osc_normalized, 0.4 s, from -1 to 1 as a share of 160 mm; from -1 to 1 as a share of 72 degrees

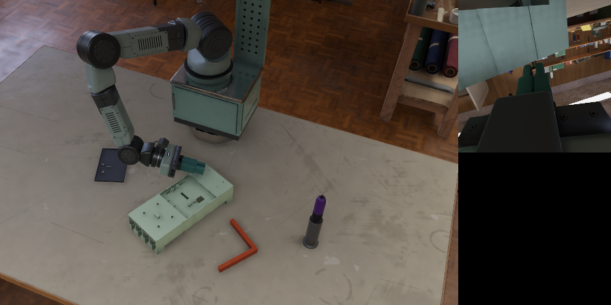R 298 72 100, -25 95 -21, -97 -25 1, 6. Camera 1345 531 1347, -66 -23 -72, -37 93 4

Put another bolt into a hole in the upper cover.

[0.003, 0.001, -0.008, 0.003, 0.002, 0.001, 1.00]
